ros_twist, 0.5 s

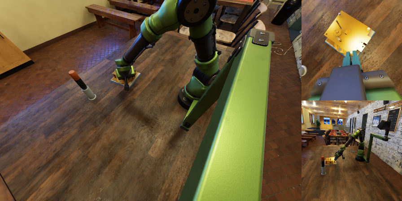R 411 122 74, 42 -34 -84, -62 -78 1, 8. Camera 19 441 534, 30 -46 -83, -84 -55 0

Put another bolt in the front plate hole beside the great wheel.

twist: {linear: {x: 0.000, y: 0.000, z: -0.005}, angular: {x: 0.00, y: 0.00, z: 0.00}}
gripper: {position: 0.000}
